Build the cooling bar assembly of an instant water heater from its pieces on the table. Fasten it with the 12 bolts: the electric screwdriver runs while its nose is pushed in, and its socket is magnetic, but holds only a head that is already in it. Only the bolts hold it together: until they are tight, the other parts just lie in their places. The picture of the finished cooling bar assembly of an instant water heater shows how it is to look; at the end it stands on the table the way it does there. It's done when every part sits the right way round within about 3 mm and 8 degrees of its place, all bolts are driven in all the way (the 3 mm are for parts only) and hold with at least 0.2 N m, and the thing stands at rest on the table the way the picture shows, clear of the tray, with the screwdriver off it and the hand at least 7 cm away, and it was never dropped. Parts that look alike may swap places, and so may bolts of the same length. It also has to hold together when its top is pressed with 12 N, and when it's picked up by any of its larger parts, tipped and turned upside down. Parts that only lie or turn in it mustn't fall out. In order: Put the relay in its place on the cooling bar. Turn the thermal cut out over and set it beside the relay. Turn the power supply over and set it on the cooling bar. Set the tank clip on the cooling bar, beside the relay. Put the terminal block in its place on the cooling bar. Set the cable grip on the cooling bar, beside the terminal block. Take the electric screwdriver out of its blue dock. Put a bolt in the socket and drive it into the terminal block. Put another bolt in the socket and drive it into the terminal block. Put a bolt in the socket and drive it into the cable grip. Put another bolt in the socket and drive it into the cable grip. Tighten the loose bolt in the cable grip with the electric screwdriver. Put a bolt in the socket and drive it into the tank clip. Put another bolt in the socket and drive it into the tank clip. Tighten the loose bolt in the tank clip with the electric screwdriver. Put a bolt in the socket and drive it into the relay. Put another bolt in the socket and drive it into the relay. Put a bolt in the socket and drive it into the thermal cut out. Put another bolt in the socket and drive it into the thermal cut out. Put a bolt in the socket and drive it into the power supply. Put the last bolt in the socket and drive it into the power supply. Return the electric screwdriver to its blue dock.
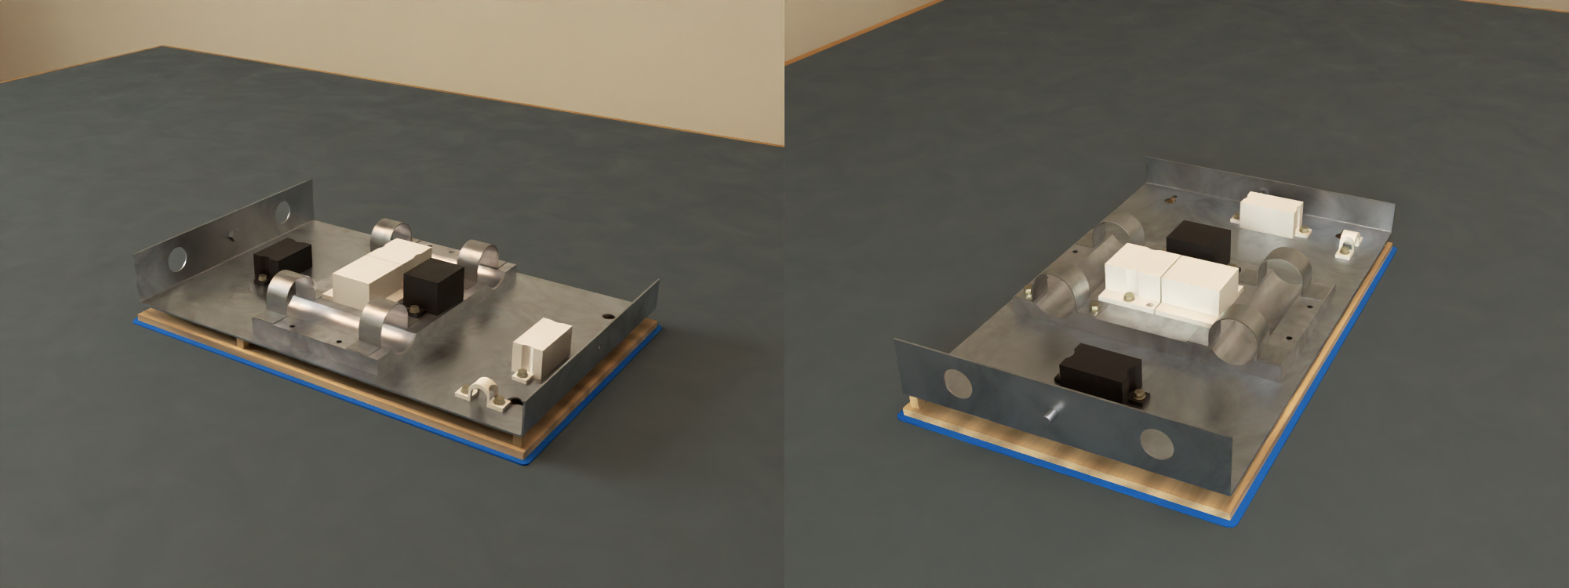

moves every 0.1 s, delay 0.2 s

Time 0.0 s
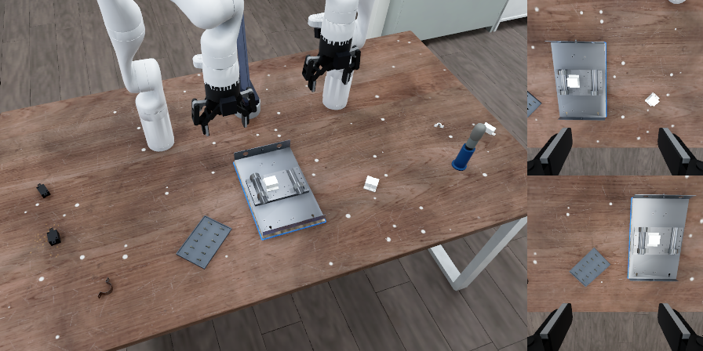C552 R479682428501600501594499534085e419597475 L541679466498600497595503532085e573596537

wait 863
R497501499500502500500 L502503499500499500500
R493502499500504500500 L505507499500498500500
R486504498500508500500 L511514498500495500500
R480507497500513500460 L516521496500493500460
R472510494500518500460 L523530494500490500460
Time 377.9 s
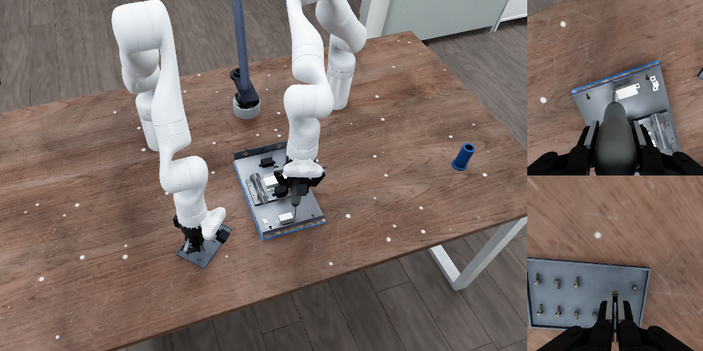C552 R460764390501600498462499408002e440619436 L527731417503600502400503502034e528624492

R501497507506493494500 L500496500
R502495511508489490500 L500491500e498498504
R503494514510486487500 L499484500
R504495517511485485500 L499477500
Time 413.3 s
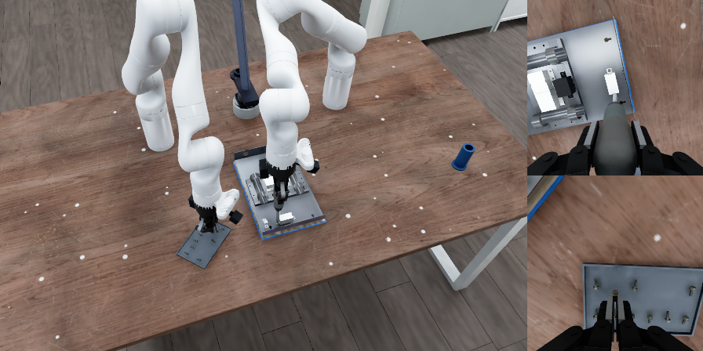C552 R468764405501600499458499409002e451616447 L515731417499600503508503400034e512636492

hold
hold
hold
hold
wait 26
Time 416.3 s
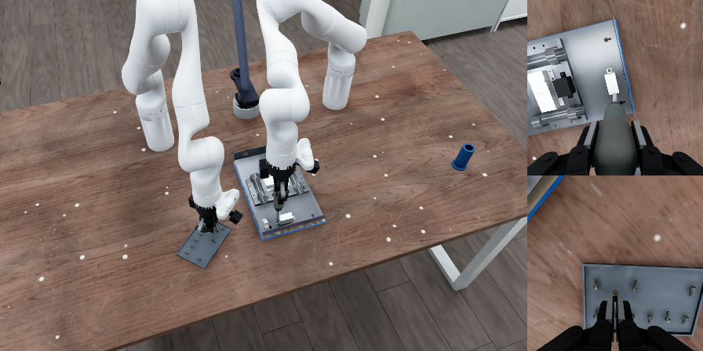C552 R468764405501600499458499409002e451616447 L515731417499600503508503400034e512636492

hold
hold
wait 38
R500499501501498499500 L500504500
R500499502503496497500 L499501500
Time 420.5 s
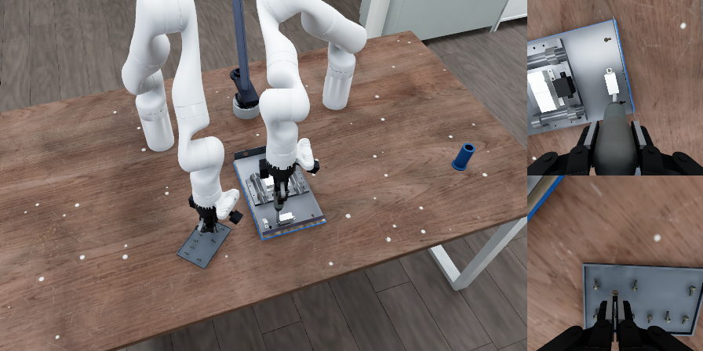C552 R468764405501600499458499409002e451616447 L515731417499600503508503400034e512636492

R500497504505493494500 L500497500
R500497507508490491500 L501493500
R500496509510487488500e453503474 L501488500
R500496510510485486500e443507468 L500481500
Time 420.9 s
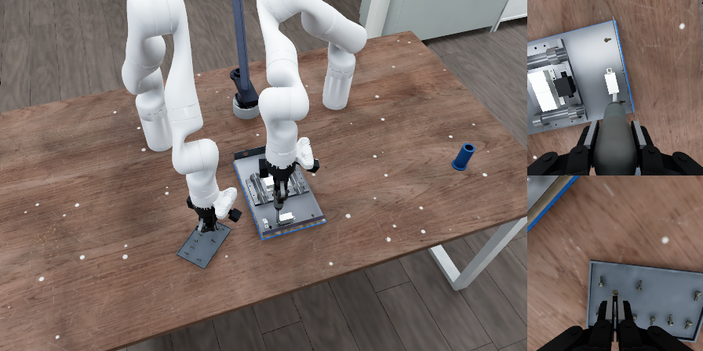C552 R469763407506600504465506406002e447616444 L515730417499600503508503400034e512636492

R500495510510485484500e437512467 L498479500
R501494510511484483500e433519466 L496482501
R500494511511483481500e430528465 L493481502
R500494512511482478500e425537466 L486480504
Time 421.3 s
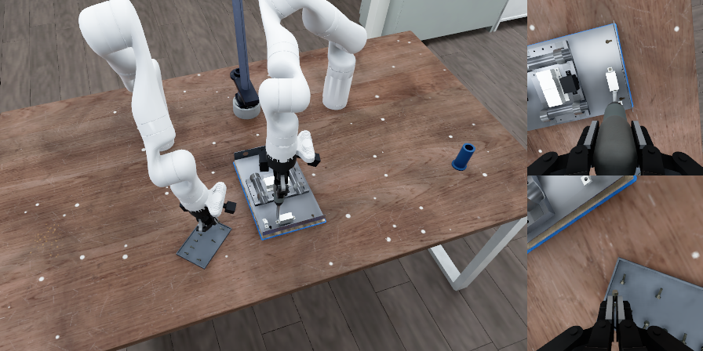C552 R470761413525594523493525404002e419620430 L514723418499600502509503400034e513633494

R499494513510482476500e422548467 L478481508
R499493514510483474500 L470482511
R500493514509483473500 L464484514
R501493515508484471500 L459486516
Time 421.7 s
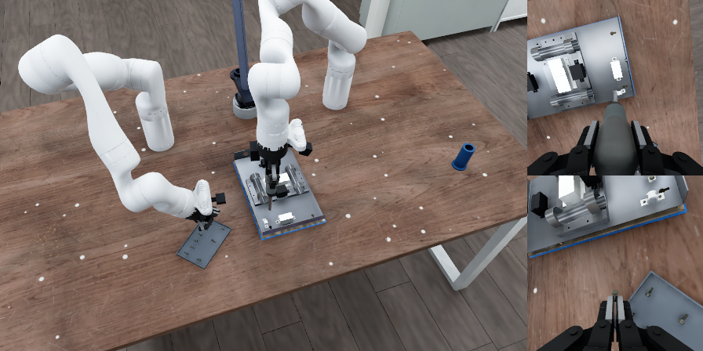C552 R470757418542581541523534409002e396632420 L507716420499600502508503400034e513632496

R500493515507485470500 L454488518
R499494515506487469500 L452490518
R500494515506488469500 L453493518
R501495514505490472500 L457495516
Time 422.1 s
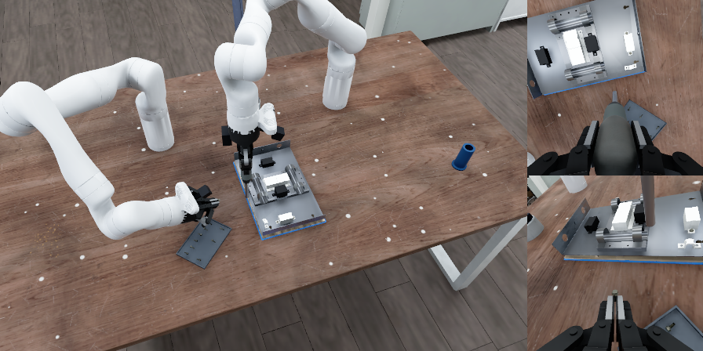C552 R469752425561551560559522422002e370661411 L487710428499600502509502400034e506633502

R500497512504493476500 L465496513
R500498509503495481500 L474498510
R500498507502497487500 L483499506
R500498504501498493500 L490499503
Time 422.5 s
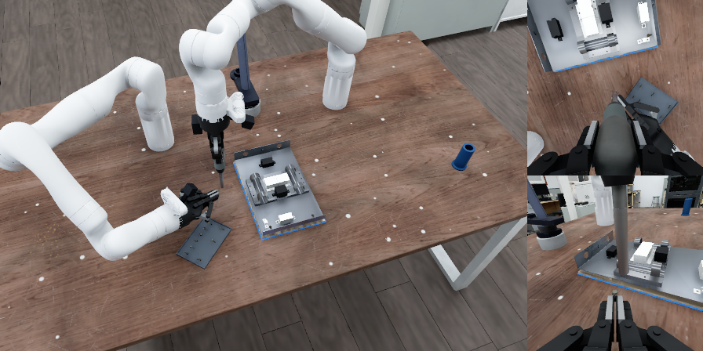C552 R468750430567528569571504430002e362680410 L473708433499600502508502400034e502636503

hold
L499500501
R500500500500500500500
hold
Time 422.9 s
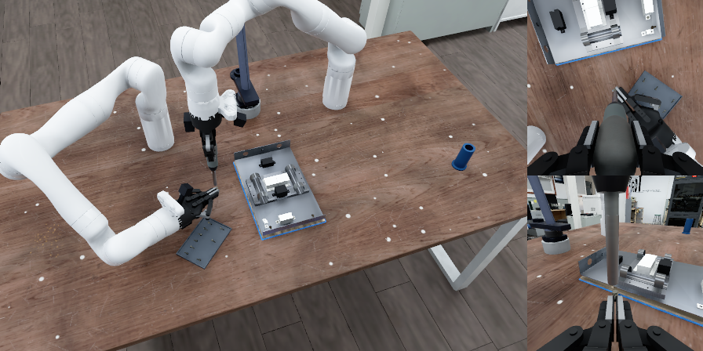C552 R468749431568521571573498431002e359689410 L469708435499600502508502400034e501637503

hold
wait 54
L501500500
L502502499
L503505499
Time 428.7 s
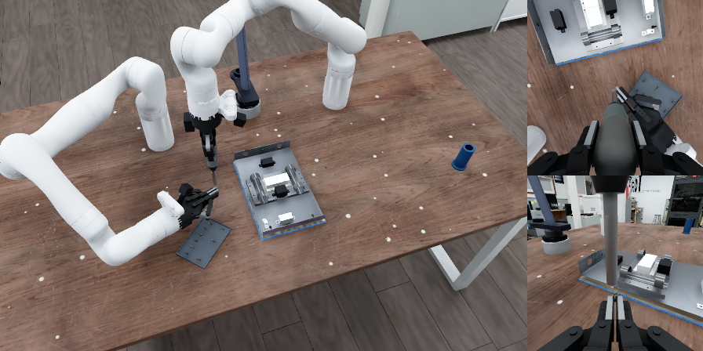C552 R468749431568521571573498431002e359689410 L469708435499600502508502400034e501637503

L502505500e497502502
L500505501
L499504501
L501504500
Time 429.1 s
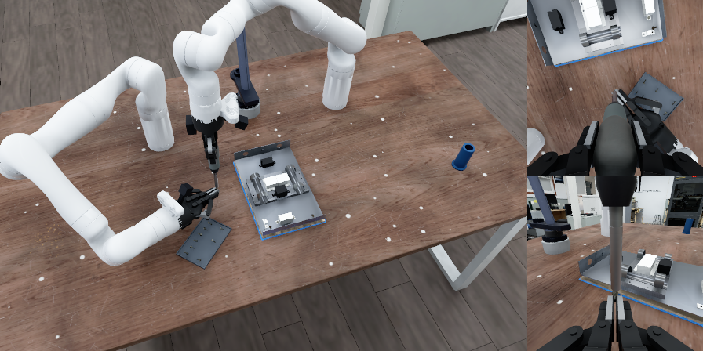C552 R468749431568521571573498431002e359689410 L470710435499600502508503400034e500637504

L501501500
L500500501
R500499500 L499500501
L498500500
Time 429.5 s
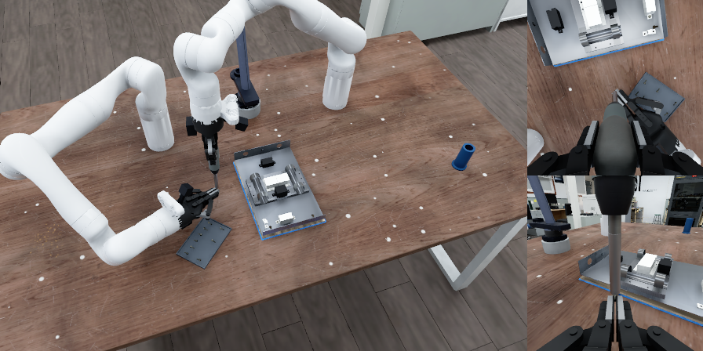C552 R468749431568521571573498431002e359689410 L470712435498600502508502400034e500637505

L499500498
L501500497
L502500498
L502500500500501501500
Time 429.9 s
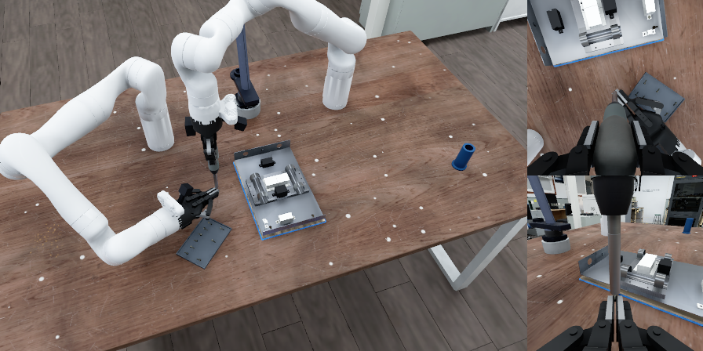C552 R468749431568521571573498431002e359689410 L470712435499600503508503400034e500638504

L501500501500506500500
L499501502499513500500
L499501501499520499500
L499500501500524499500
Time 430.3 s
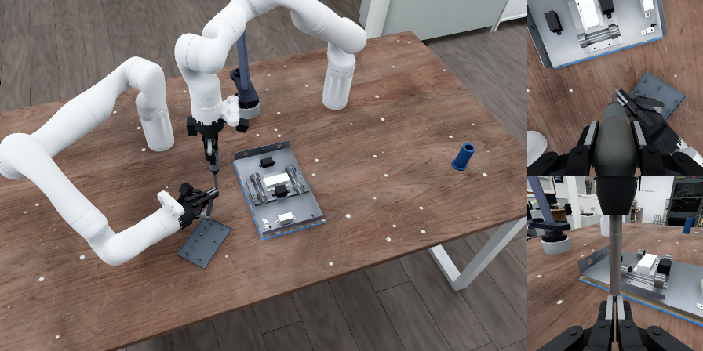C552 R468749431568521571573498431001e359689410 L470712434498600503502503400034e500637504

L501501500501526500500
L501501500500526501500
L500500501500526500500
L500500501500526500500
